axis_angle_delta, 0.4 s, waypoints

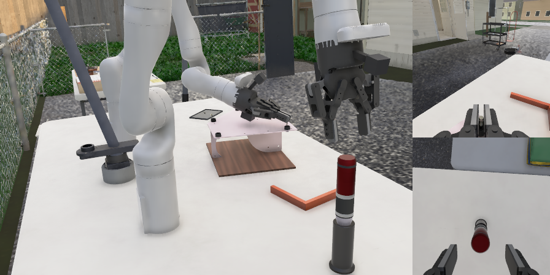R 351 -638 286, 2 -23 -97, -100 -6 0, 60. L 480 -158 168, 62 -71 -33, -76 -65 0, 6. Camera -79 -1207 510, 28 91 -32, 95 -31 -6

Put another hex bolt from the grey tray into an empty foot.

right position: 0.0 0.1 0.0; rotation: 0.70 -0.42 0.58 0.4
left position: 0.0 0.0 -0.6; rotation: -0.11 0.91 0.39 0.9; gripper: 0.5
